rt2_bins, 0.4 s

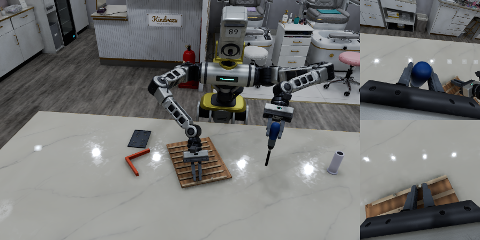R 621 -104 32, 59 17 -79, 26 -97 -1, 14. L 584 186 283, 83 -17 -53, -21 -98 0, 34. Base. Camera 1492 -57 940, -82 -12 -57, -15 99 0

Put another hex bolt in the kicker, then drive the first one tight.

0 127 129 138 128 126 130 222 132 104 123 127 130 112 254 128 128 128
